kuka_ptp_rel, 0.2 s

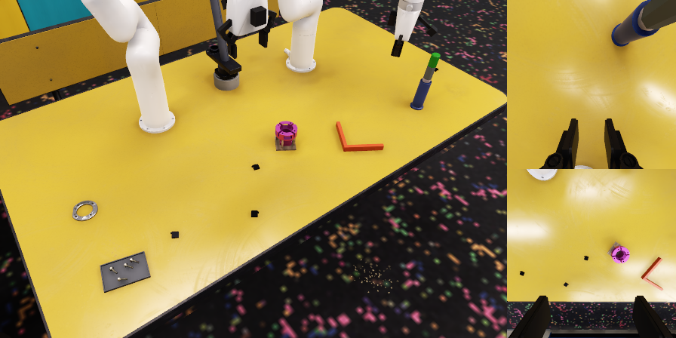R joints 61 -25 -22 115 -9 89 -139, 363 -146 1137, 0 0 -100, 0 100 0, 89. L joints -7 -19 -19 143 -8 54 12, 382 494 939, 0 1 -100, 55 -84 -1, 31. Camera 1148 -682 1674, -56 40 -73, 57 82 1

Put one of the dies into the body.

L: PTP_REL {A1 -3.89, A2 5.03, A3 -0.52, A4 -2.19, A5 1.54, A6 -2.43, A7 13.99}
